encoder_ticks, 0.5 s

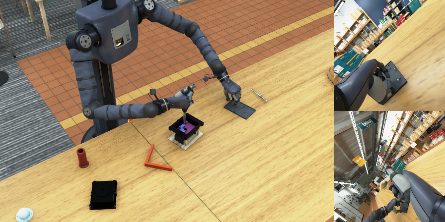R joints 26 20 -26 92 112 -34 14, 577 -7 267, -13 99 11, 99 11 12, 0, tips 69 93 80, 21 37 75, 5 29 65, -11 28 64, -28 40 74. L joints 40 46 -56 82 31 -29 32, 657 276 19, 30 -4 -95, -92 24 -30, 2, tips 17 -35 107, 18 -59 108, 7 -44 74, -10 -40 66, -22 -39 60. Torso joints 679. Base. Camera 1418 -1171 1415, -48 56 -67, 76 65 -1
2345,2280,1756,3092,3317,1660,2208,0,69,93,80,21,37,75,5,29,65,-11,28,64,-28,40,74,2498,2575,1408,2982,2396,1718,2413,2,17,-35,107,18,-59,108,7,-44,74,-10,-40,66,-22,-39,60,679,0,0,2048

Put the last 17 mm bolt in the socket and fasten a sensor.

2346,2282,1753,3094,3314,1661,2211,0,64,95,79,21,37,70,5,31,59,-11,30,59,-28,40,72,2329,2452,1622,3041,1992,1568,2700,2,17,-35,107,18,-59,108,6,-44,74,-10,-40,66,-21,-39,60,679,0,0,2048
